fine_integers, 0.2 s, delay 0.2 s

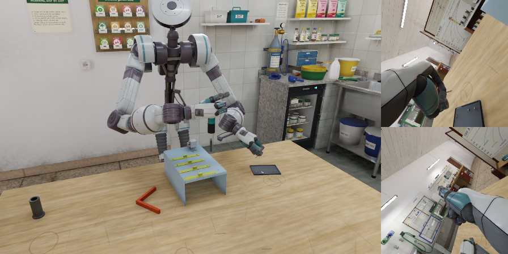R 729 57 414, -30 95 3, 95 30 4, 0, tips 84 118 98, 32 50 84, 7 50 84. L 735 270 112, 37 53 -77, -90 -1 -44, 0, tips 24 -49 133, 28 -65 135, 9 -55 81. Base. Camera 1755 -470 752, -88 30 -37, 33 94 -1
72932,5731,41376,-9407,-13341,-10183,0,8405,11752,9828,3186,5042,8382,702,4972,8385,73480,26958,11171,-18530,16018,923,0,2391,-4910,13264,2784,-6498,13484,903,-5494,8105,0,0,0

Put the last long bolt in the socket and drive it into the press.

71252,10688,42688,-8906,-13684,-9501,0,8344,11791,9824,3200,5258,7718,759,5202,7622,73230,22994,13246,-14171,16631,1359,0,2445,-5127,13158,2827,-6330,13357,899,-5495,8094,9,0,-1
